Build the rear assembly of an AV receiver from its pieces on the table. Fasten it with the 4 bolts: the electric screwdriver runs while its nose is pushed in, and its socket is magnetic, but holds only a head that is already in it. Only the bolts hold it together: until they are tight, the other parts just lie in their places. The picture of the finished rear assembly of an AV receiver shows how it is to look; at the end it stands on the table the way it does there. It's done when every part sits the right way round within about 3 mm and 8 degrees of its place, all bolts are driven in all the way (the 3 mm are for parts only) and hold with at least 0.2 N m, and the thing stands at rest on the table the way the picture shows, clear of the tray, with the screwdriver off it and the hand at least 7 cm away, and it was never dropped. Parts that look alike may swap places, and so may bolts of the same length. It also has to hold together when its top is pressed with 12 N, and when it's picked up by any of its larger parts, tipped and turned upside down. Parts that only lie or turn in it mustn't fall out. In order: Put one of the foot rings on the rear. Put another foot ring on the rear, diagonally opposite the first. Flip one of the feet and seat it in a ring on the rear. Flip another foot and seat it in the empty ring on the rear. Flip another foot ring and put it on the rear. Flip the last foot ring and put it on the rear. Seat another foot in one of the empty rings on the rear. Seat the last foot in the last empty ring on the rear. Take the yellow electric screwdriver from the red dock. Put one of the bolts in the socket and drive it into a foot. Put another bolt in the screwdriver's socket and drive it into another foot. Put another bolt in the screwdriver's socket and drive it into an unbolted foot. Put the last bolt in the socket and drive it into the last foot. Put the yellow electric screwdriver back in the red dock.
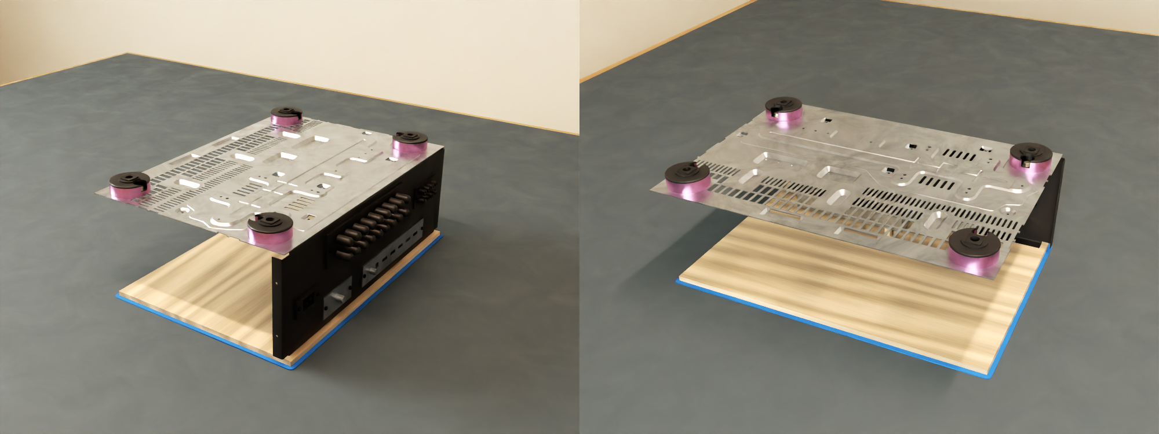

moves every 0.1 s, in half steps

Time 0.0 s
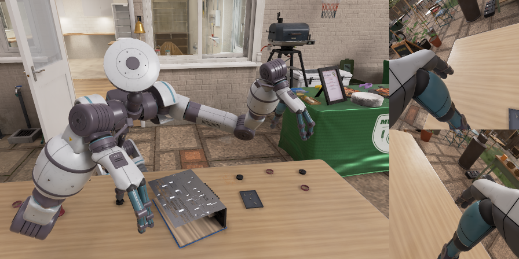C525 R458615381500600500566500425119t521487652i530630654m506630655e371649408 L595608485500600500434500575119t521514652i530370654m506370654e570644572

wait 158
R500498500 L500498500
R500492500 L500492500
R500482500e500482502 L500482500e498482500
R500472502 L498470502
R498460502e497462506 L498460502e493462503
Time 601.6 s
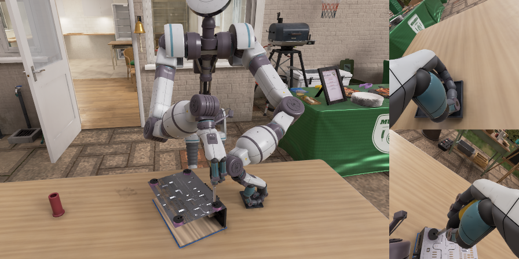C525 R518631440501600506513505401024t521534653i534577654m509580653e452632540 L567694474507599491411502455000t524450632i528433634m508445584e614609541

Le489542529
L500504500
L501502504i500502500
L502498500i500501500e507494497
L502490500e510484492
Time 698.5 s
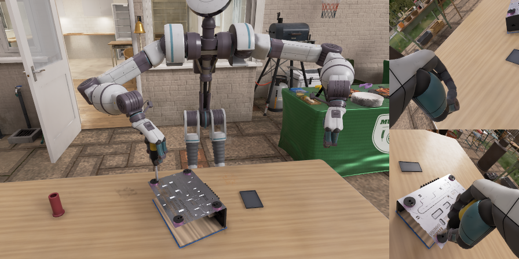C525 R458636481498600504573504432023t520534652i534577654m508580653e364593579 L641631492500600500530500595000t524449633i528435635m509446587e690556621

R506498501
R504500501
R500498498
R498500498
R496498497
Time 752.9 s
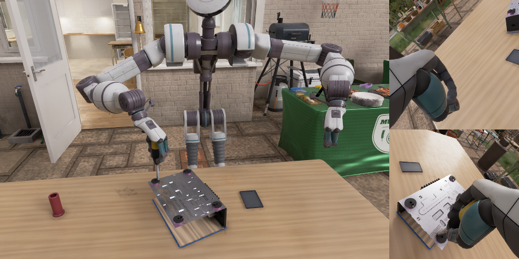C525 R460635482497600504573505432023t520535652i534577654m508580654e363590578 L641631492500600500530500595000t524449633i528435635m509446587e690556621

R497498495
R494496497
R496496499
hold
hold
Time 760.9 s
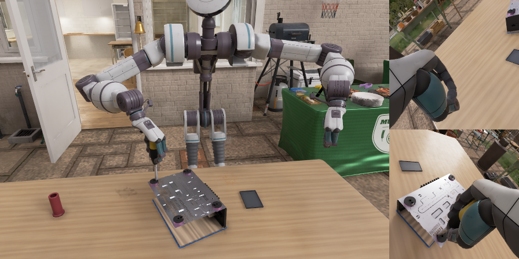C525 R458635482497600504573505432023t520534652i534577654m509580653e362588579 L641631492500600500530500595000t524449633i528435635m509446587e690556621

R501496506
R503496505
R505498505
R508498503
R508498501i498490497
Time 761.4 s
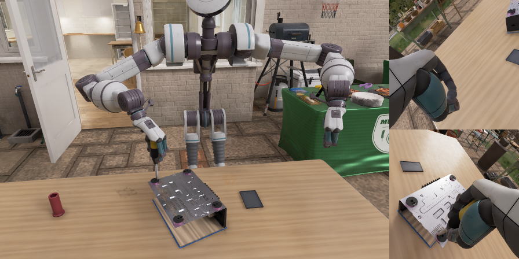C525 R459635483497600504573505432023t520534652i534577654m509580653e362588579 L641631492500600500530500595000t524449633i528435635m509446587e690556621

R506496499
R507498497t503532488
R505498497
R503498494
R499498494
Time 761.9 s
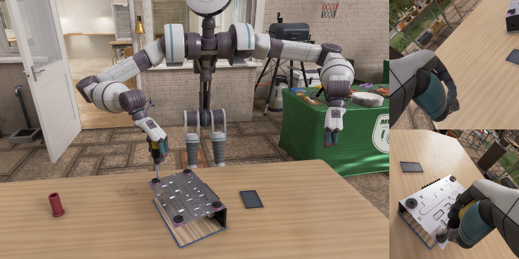C525 R460635482497600504573505432023t521535652i534577654m509580653e363590578 L641631492500600500530500595000t524449633i528435635m509446587e690556621

R499498494
R497498495
R497496495
R494496497
hold
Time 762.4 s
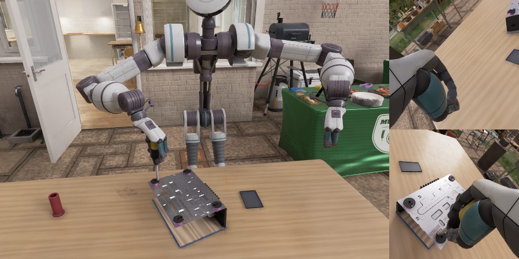C525 R459635481497600504573505432023t521535652i534577654m509580653e363590578 L641631492500600500530500595000t524449633i528435635m509446587e690556621

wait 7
R500498500
R500500500
hold
hold
hold
hold
R500498500
R500500500
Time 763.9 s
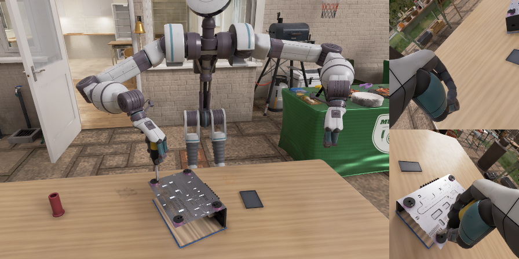C525 R459635481497600504573505432023t521535652i534577654m509580653e363590578 L641631492500600500530500595000t524449633i528435635m509446587e690556621

hold
R502498500
R504498501
hold
hold
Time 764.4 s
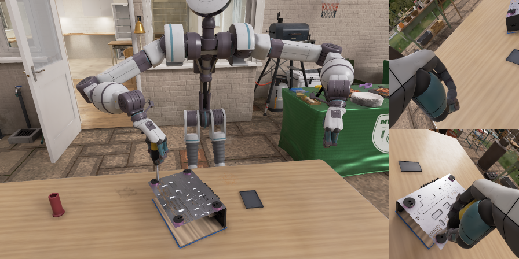C525 R459636481497600504573505432023t521535652i534577654m509580653e364590578 L641631492500600500530500595000t524449633i528435635m509446587e690556621

R500498498
R498498498
R496500497
hold
R499498504
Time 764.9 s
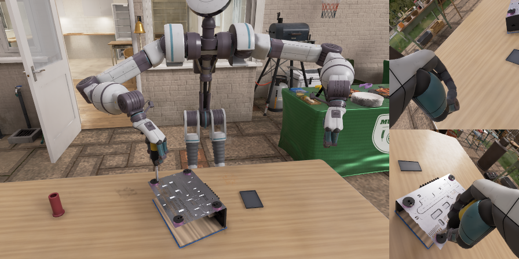C525 R459636480497600504573505432023t521535652i534577654m509580653e364590578 L641631492500600500530500595000t524449633i528435635m509446587e690556621

R501498506
R501498506
R499500504
R498500502
R496500497
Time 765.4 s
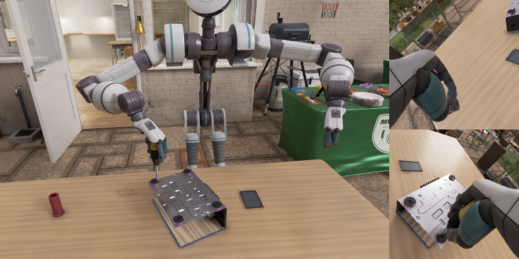C525 R459636481497600503573505432023t521535652i534577654m509580653e363590578 L641631492500600500530500595000t524449633i528435635m509446587e690556621

hold
R500500498
R504498501
hold
R502498500
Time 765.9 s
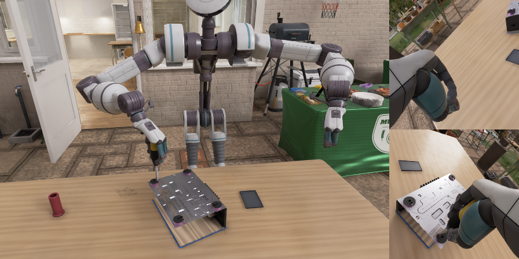C525 R459636481497600504573505432023t521535652i534577654m509580653e363590578 L641631492500600500530500595000t524449633i528435635m509446587e690556621

hold
hold
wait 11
Rm499482492
hold
hold
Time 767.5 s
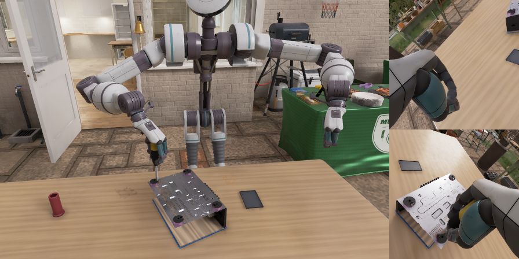C525 R459636481497600504573505432023t521535652i534577654m508580653e363590578 L641631492500600500530500595000t524449633i528435635m509446587e690556621

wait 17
R500502500
R500506500
R500508500
R500510500
hold
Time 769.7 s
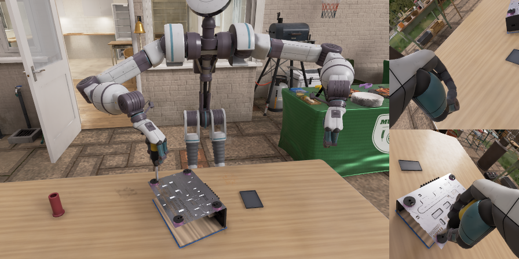C525 R459637481497600504573505432023t521535652i534577654m508580653e364590578 L641631492500600500530500595000t524449633i528435635m509446587e690556621

hold
R500508500
hold
R500508500
R500508500
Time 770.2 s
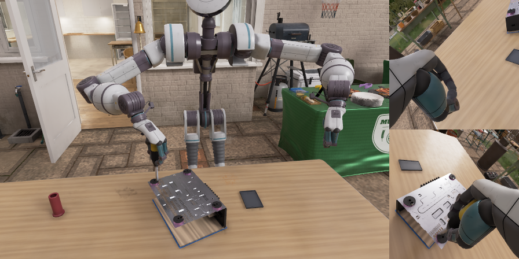C525 R459637481497600504573505432023t521534652i534577654m508580653e364591578 L641631492500600500530500595000t524449633i528435635m509446587e689556621

hold
hold
R500508500
hold
R500510500
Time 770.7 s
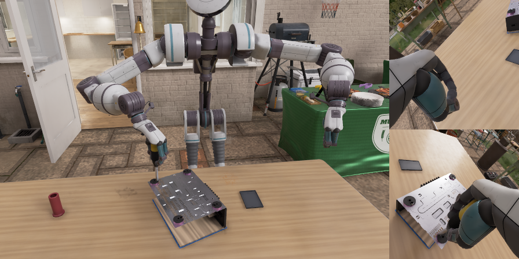C525 R459638481496600504573505432023t521534652i534576654m508580653e364591578 L641631492500600500530500595000t524449633i528435635m509446587e690556621

hold
hold
hold
hold
hold
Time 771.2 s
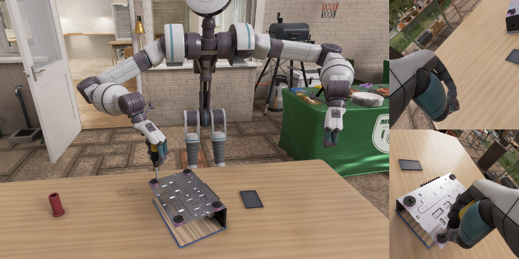C525 R459638481496600504573505432023t521534652i534576654m508580653e364591578 L641631492500600500530500595000t524449633i528435635m509446587e690556621

hold
R500510500
hold
hold
hold
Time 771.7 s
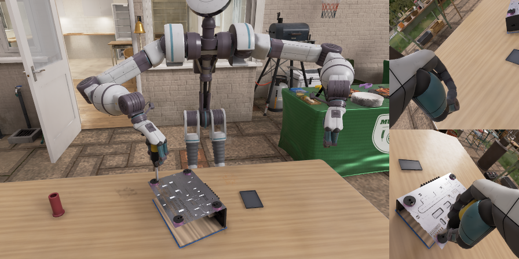C525 R459638481496600503573505432023t521534652i534576654m508580653e364591578 L641631492500600500530500595000t524449633i528435635m509446587e690556621

Rm500483493
hold
hold
hold
hold
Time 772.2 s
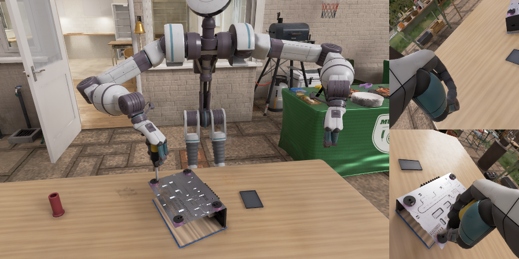C525 R459638481496600503573505432023t521534652i534576654m508580653e364591578 L641631492500600500530500595000t524449633i528435635m509446587e690556621

hold
hold
R500510500
Rt502532488
hold
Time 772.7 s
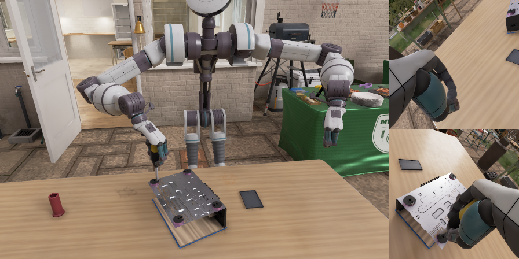C525 R459638481496600503573505432023t521534652i534576654m508580653e364591578 L641631492500600499530500595000t524449633i528435635m509446587e690556621

hold
hold
R498510500
hold
hold
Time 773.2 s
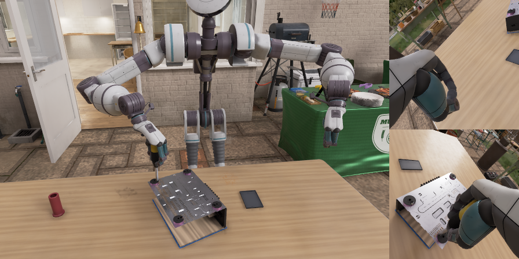C525 R459638481497600503573505432023t521534652i534576654m508580653e364591578 L641631492500600499530500595000t524449633i528435635m509446587e690556621

hold
R500510500
hold
hold
Rt508533489i499493498
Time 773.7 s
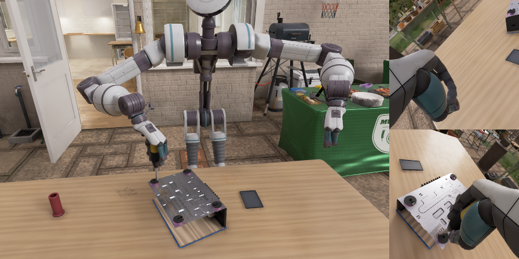C525 R459639481497600504574505433023t516534652i534574654m509581653e364591578 L641631492500600499530500595000t524449633i528435635m509446587e690556621

Rt511533489i499495498m499481492
R498510500i498493498
hold
Rm499483493
Ri498491497
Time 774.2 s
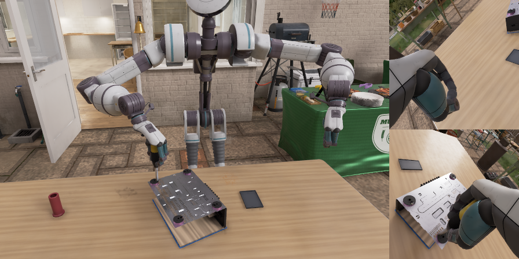C525 R459639481497600503573505432024t520534652i534576654m509580653e364591578 L641631492500600500530500595000t524449633i528435635m509446587e690556621

hold
hold
hold
hold
hold
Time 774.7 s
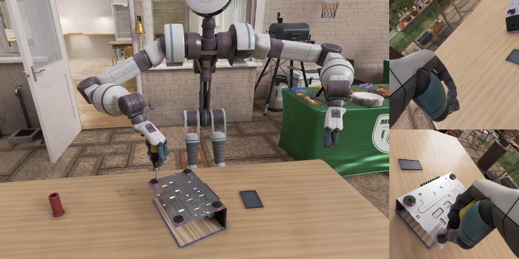C525 R459639481497600503573505432023t520534652i534576654m508580653e364591578 L641631492500600500530500595000t524449633i528435635m509446587e690556621

R498506502
R498502502
R500496500
R500494500
R500490500
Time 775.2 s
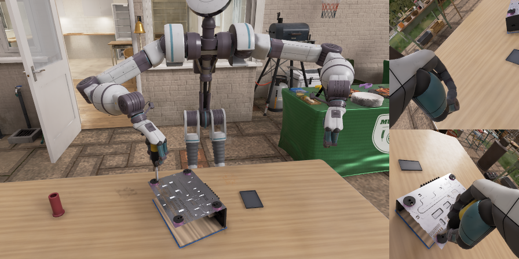C525 R459637481497600504573505432024t520534652i534576654m508580653e364591578 L641631492500600500530500595000t524449633i528435635m509446587e690556621

R500482502
R500470502
R500462502i498490497
R500472502
R500480500
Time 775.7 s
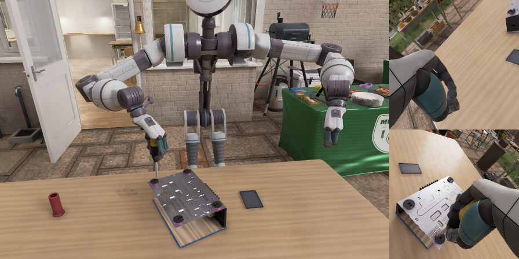C525 R459631481497600503573505432024t521534652i534577654m508580653e363588577 L641631492500600499530501595000t524449633i528435635m509446587e690555621

hold
R500496500
R500498500
hold
hold
hold
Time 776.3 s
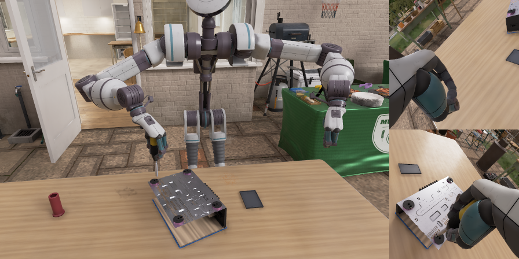C525 R459630481497600504573505432024t521534652i534577654m508580653e363588577 L641631492500600500530500595000t524449633i528435635m509446587e689556621

hold
hold
hold
hold
hold
hold
hold
hold
hold
hold
hold
hold
hold
hold
hold
hold
hold
hold
hold
Rt503532489
hold
hold
hold
hold
hold
hold
hold
hold
hold
hold
hold
hold
hold
hold
Rt502532489
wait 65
Rt502532489
hold
hold
hold
hold
hold
hold
hold
hold
hold
hold
hold
hold
hold
hold
hold
hold
hold
hold
hold
hold
hold
hold
hold
hold
hold
hold
hold
hold
hold
hold
hold
hold
hold
hold
hold
hold
hold
hold
hold
hold
hold
hold
hold
hold
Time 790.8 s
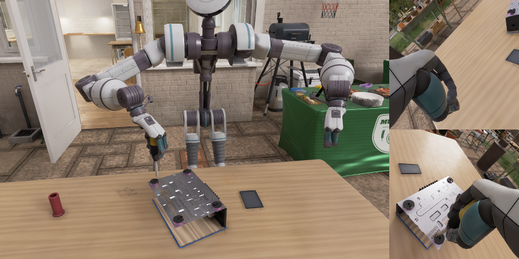C525 R459631481497600504573505432024t521534652i534577654m508580653e363588577 L641631492500600500530500595000t524449633i528435635m509446587e690556621

Rt501532488
R498496502 L496500499
R491494503500502500500 L486500498498502500500
R477488506498506498500 L468502494498506498500
R460482509498512498500t502532489 L445506488497510493500e495512471
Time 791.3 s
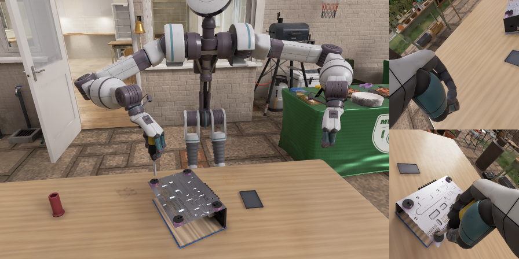C525 R456629482498600503571504430024t520534652i534576654m508580653e361586578 L637631491501600499533501595000t524449633i528435635m509446587e689556620

R445476511498518498500 L422508482494512491500
R430472516496522497500 L402510479492516490500
R424472517496522497500 L390516477492518488500
R430468516496520499500 L387512474490520488500
R445472511498518500500 L387510474490520488500
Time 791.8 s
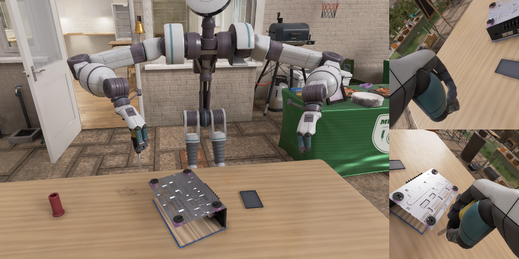C525 R439623485499600501558501418024t520534652i534576654m508580653e351563591 L612634485510599491546504588000t524449633i528435635m509446587e686565607

R460480509498512498500 L387512474490518490500e472546426
R475488506498508498500 L387514474490518490500
R487492502t503532489 L387510474490520490500
L387510474490520490500
L387512474487520492500
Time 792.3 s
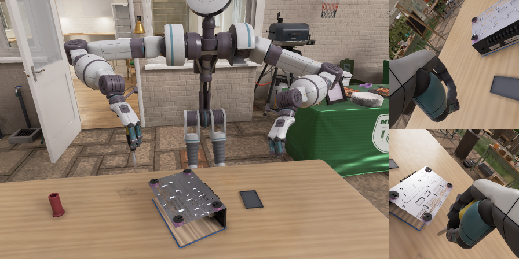C525 R435621486500600500554500416024t520534652i534576654m508580653e348545594 L584637478516597480561506579000t524449633i528435635m509446587e677577588

L388514476487518492500e451544431
L390512477487518492500
L388512476487520492500
L388516478487520494500
L388514476487520494500e438538436
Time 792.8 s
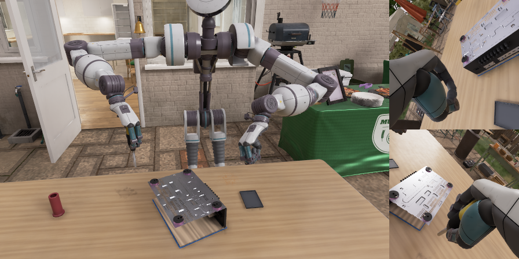C525 R435621486500600500554500416024t520534652i534576654m508580653e348546594 L556640471518593467573509567000t524449633i528435635m509446587e663589570

L391512475485520493500
L389510474485520493500
L390516477487518496500e431534443
L388514476487518496500
L390512477485520495500
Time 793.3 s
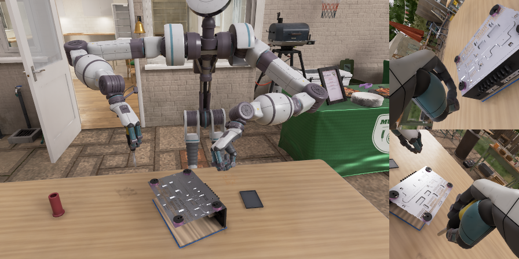C525 R435621486500600500554500416024t520534652i534576654m508580653e348546594 L528644464516587454584512553000t524449633i528435635m509446587e646597555

L388510476484520497500
L391512475484520497500e427520455
L390516477484520497500
L391514475484520497500
L390514477486520500500
